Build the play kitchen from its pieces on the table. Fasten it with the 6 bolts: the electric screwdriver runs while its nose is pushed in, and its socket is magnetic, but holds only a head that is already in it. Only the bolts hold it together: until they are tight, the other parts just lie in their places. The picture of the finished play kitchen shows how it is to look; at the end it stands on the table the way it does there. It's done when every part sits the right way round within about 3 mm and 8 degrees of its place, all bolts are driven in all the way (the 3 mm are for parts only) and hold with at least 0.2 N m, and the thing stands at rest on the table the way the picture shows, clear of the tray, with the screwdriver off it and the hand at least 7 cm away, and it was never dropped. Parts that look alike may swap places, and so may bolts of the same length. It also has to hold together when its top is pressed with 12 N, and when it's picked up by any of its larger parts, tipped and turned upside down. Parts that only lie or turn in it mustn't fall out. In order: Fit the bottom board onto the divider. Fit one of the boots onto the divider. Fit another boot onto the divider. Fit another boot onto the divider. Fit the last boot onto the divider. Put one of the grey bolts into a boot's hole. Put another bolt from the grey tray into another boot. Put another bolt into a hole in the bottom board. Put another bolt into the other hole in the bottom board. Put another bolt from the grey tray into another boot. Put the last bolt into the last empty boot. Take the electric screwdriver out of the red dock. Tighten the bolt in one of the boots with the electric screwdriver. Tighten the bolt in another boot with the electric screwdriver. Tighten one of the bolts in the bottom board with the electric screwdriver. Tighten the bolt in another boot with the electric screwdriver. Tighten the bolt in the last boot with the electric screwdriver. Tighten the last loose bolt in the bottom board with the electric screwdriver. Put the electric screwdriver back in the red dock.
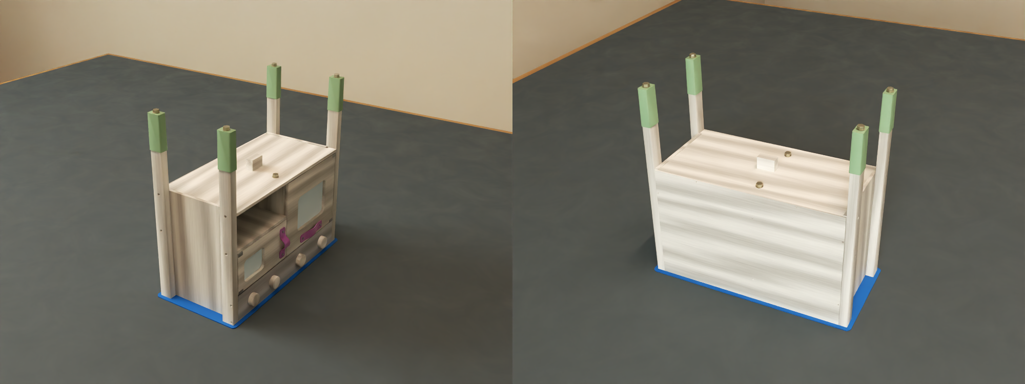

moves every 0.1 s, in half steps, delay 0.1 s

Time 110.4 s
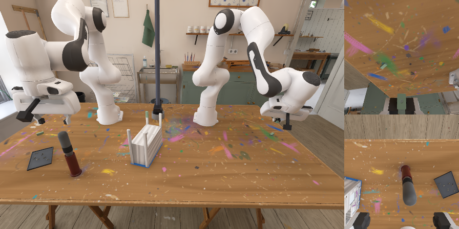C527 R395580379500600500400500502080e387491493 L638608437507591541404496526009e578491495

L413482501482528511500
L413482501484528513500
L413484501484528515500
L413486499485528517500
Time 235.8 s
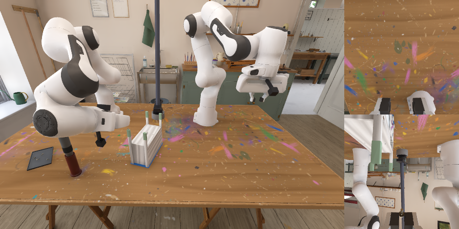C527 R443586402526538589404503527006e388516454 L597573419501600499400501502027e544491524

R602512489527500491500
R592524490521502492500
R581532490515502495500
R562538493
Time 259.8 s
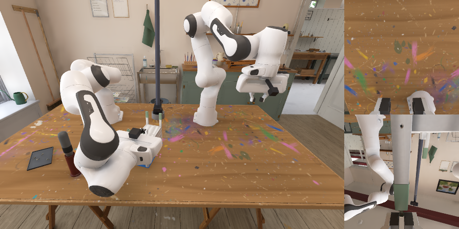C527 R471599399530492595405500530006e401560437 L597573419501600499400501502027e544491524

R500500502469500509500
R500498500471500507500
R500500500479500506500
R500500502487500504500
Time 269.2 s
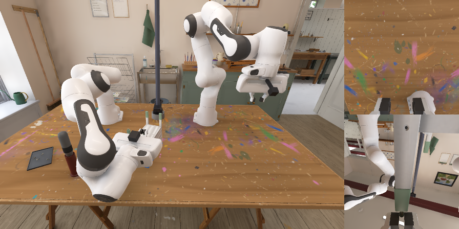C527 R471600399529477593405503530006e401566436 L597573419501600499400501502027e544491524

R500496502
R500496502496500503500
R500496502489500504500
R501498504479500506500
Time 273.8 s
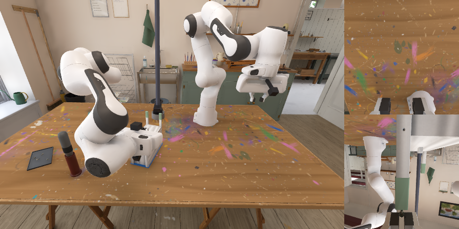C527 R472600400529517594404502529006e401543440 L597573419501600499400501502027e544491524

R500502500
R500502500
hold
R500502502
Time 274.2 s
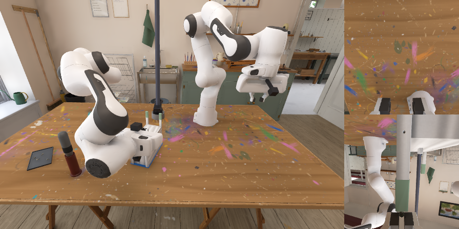C527 R472600400529517594404502529006e401543440 L597573419501600499400501502027e544491524

R500502502
R500502502506500499500
R500502502514500498500
R500502500521500494500
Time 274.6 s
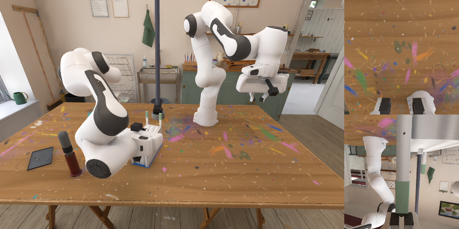C527 R472600400529516594404502529006e401544440 L597573419501600499400501502027e544491524

R500502500529500491500
R500500500533500490500
R500500498533500490500
R500498498531500491500
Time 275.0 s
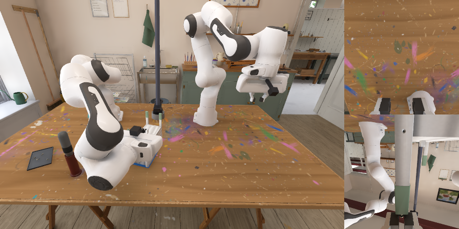C527 R472600400530497595405502530006e401555437 L597573419501600499400501502027e544491524

R500500498527500491500
R500502498517500493500
R500504498
hold
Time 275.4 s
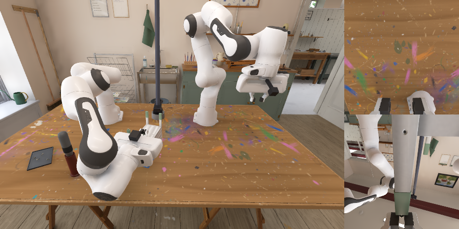C527 R471600399529479593405502530006e401565436 L597573419501600499400501502027e544491524

R500504500
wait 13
R500504500500500500515
R500504500500500500506
hold
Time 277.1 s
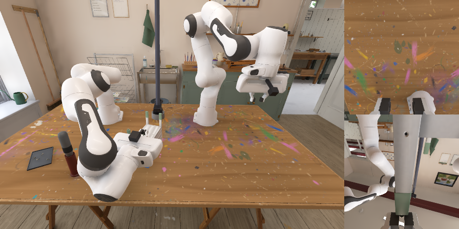C527 R471600399529478593405502530006e401566436 L597573419501600499400501502027e544491524

hold
hold
R500500500500500500497
hold
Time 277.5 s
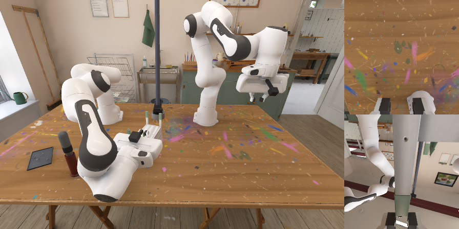C527 R471601399529478593405502530014e401566436 L597573419501600499400501502027e544491524

hold
hold
hold
hold
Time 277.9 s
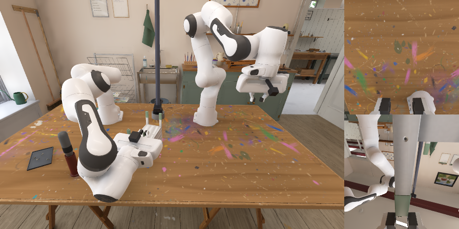C527 R471601399529478593405502530014e401566436 L597573419501600499400501502027e544491524

hold
hold
hold
hold
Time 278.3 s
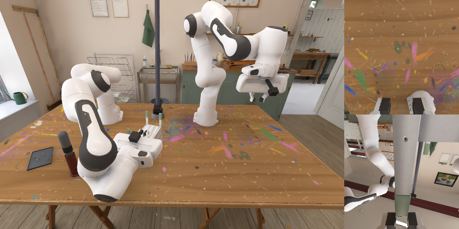C527 R471601399529478593405502530014e401566436 L597573419501600499400501502027e544491524

hold
hold
hold
hold
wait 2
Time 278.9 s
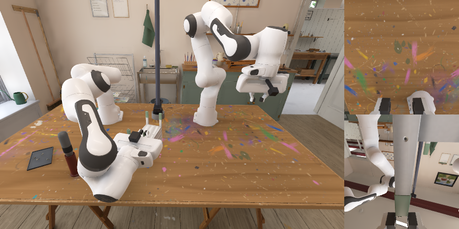C527 R471601399529478593405502530014e401566436 L597573419501600499400501502027e544491524

hold
hold
hold
hold
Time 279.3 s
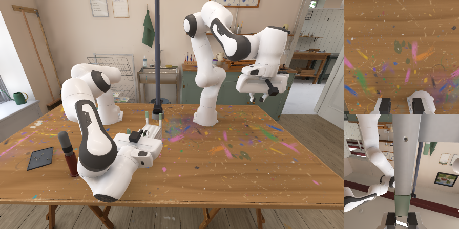C527 R471601399529478593405502530014e401566436 L597573419501600499400501502027e544491524

hold
hold
hold
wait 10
R499492496
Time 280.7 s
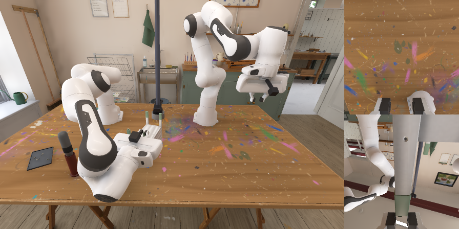C527 R471601399529478593405502530014e401566436 L597573419501600499400501502027e544491524

R498482490
R498460486
R496436487498500500500
R477424494494500501500
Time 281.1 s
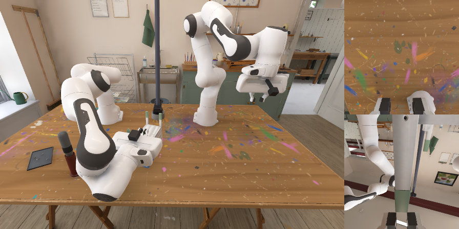C527 R471597398528477593405502530011e400566436 L597573419501600499400501502027e544491524

R447430501492500501500
R510522498502500500500
L500500500
R530542511508496499504
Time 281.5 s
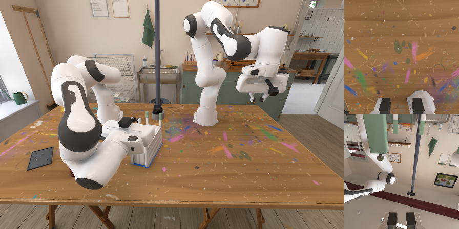C527 R468587396529481594405503530011e397557436 L597573419501600499400501502027e544491524

R492486491 L500498500
R502504502500500500500
R500504502500500502497
L500500500
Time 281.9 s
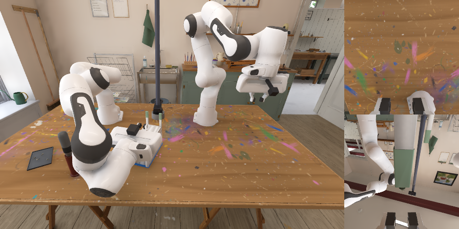C527 R471592397528478594404502529015e400563436 L597573419501600499400501502027e544491524

R500502500500500500500
hold
hold
hold
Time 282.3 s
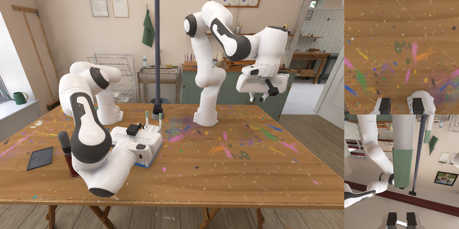C527 R471592397528478594404502529012e400563436 L597573419501600499400501502027e544491524

hold
hold
hold
hold
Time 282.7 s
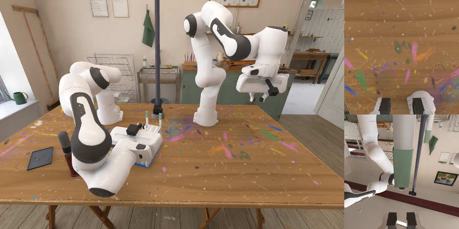C527 R471592397528478594404502529012e400563436 L597573419501600499400501502027e544491524

hold
hold
hold
hold
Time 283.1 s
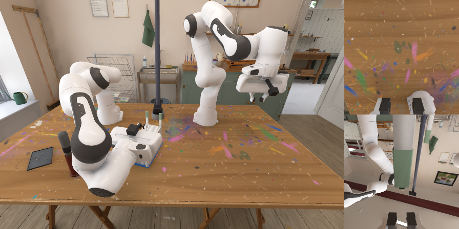C527 R471592397528478594404502529012e400563436 L597573419501600499400501502027e544491524

hold
hold
hold
hold
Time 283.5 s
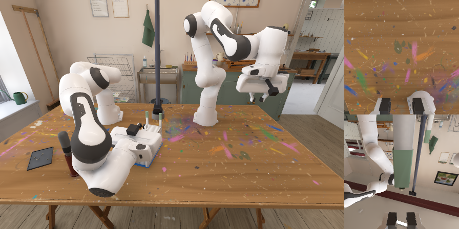C527 R471592397528478594404502529012e400563436 L597573419501600499400501502027e544491524

hold
hold
hold
hold
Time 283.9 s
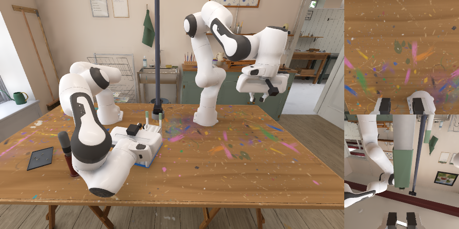C527 R471592397528478594404502529012e400563436 L597573419501600499400501502027e544491524

hold
hold
hold
hold
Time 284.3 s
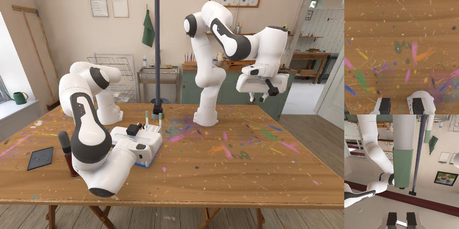C527 R471592397528478594404502529012e400563436 L597573419501600499400501502027e544491524

hold
hold
hold
hold
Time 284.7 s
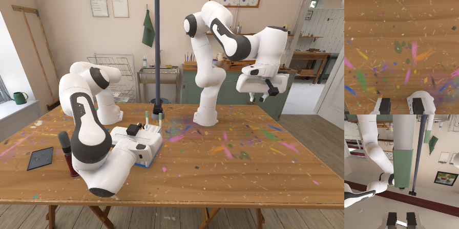C527 R471592397528478594404502529012e400563436 L597573419501600499400501502027e544491524

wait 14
R500498500
R498488498
R491476495
R474462492496500501500
R454454494492500503500
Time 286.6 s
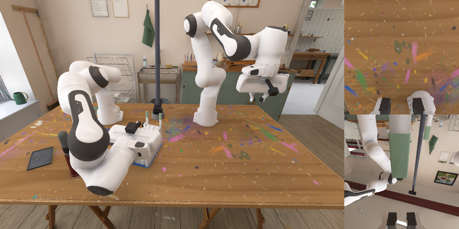C527 R469589397528478594404502529012e399561436 L597573419501600499400501502027e544491524

R435460499483502505500
R421474503475502506500
R420486508467500510500
R426496509466500512500
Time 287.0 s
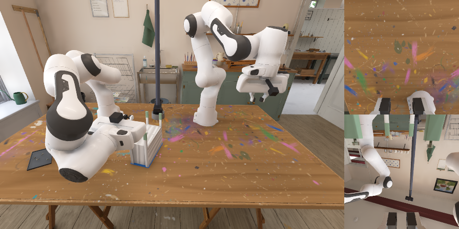C527 R455581397530493595405502530012e392546438 L597573419501600499400501502027e544491524

R435498509464500512500
R435502509462500513500
R439504511462498513500
R439510511464498512500
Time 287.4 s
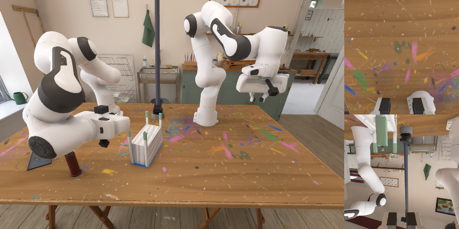C527 R441581399530520593405502530012e386528446 L597573419501600499400501502027e544491524

R437512509464500512500
R436512507462500513500
R437512509461500511500
R439512511463500510500
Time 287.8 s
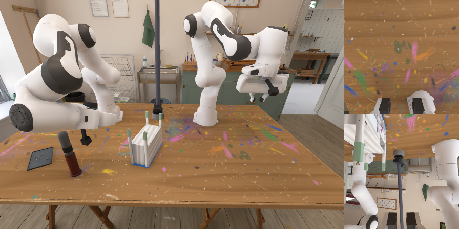C527 R427584401527546585404502529012e384513457 L597573419501600499400501502027e544491524

R435512509464500512500
R437514509464498512500
R439514511464498512500
R439516511464498512500
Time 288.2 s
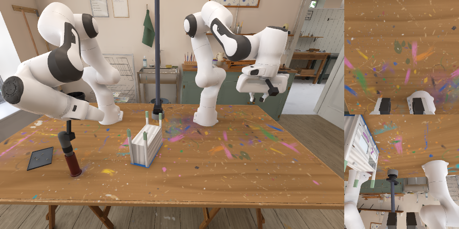C527 R414587403522568570404502529012e383502471 L597573419501600499400501502027e544491524

R439516511462496513500
R443516510461496511500
R443516510463496510500
R441518510463494510500
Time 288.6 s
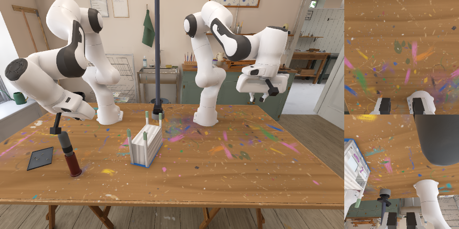C527 R401590406515586550404501526012e385493486 L597573419501600499400501502027e544491524

R435520513463494510500
R429522514465494508500
R418528516471492507500
R410532518477492506500
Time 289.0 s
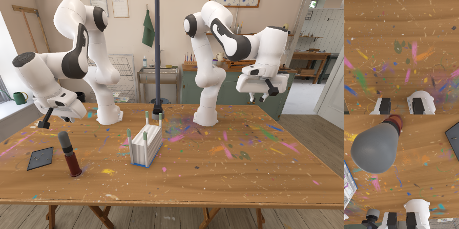C527 R386595409507596527402501521012e387489500 L597573419500600499400501502027e544491524

R406534522485492505500
R404536523492490501500
R404544523498490500500
R406552522500492502500
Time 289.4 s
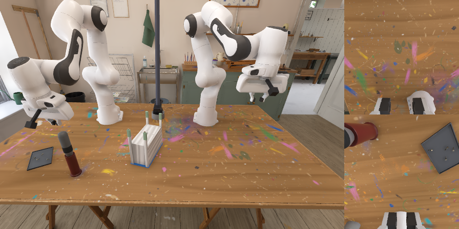C527 R366602413504598519401501514012e385488505 L597573419501600499400501502027e544491524

R410558520500492502500
R414560517500492500500
R420566518500492500500
R428572517500490502500
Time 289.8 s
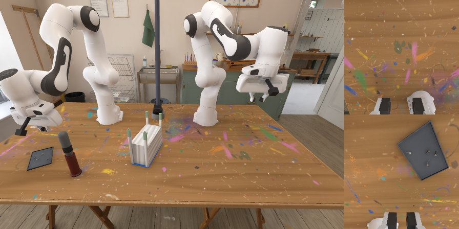C527 R347614418503598519400501507012e379490498 L597573419501600499400501502027e544491524

R436584515500492502500
R443592512500494500500
R457592509500496500500
R470584505
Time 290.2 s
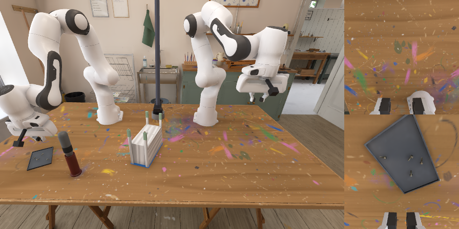C527 R334632421501598520400501501012e370495486 L597573419501600499400501502027e544491524

R482572501498498502500
R490558500e469532463
R498542500
R500528502
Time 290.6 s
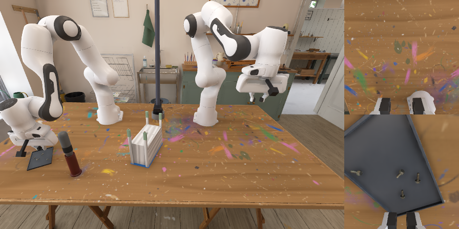C527 R330646422500598519400500500012e362503475 L597573419501600499400501502027e544491524

R502514500500500500500
hold
hold
R500500500
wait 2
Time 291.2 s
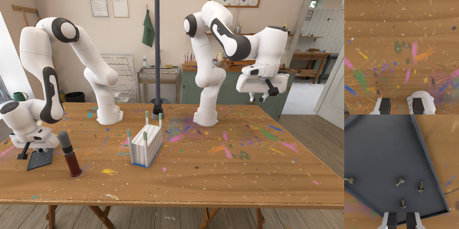C527 R331648422500598519400500500012e361505473 L597573419501600499400501502027e544491524

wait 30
R498502498
R498504498500496500500
R498504500500494500500
R498504500500490500500
R498506500500488500500
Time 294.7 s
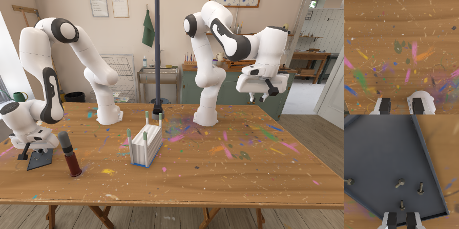C527 R330649422500598519400500497012e360505473 L597573419501600499400501502027e544491524

R498506498500488500500
R498506498500492500500
R498506498500496500500
R500506500500498500500
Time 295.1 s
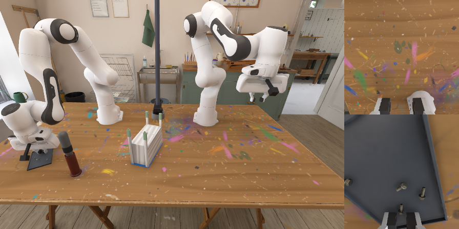C527 R330650421498598519401501489012e360506472 L597573419501600499400501502027e544491524

R500504498
hold
R500502500
R500500500500500500488
hold
